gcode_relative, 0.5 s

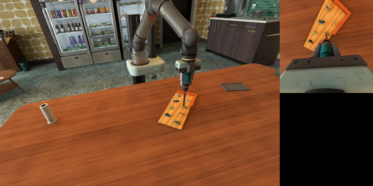R 640 113 169, 2 0 -100, 7 100 0, 33. Base. Camera 1218 -241 522, -84 15 -53, 22 97 -8

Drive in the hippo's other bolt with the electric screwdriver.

G91 G1 X-2.0 Y-1.2 Z-0.4 A0.0 B-0.2 C21.9 S22.8
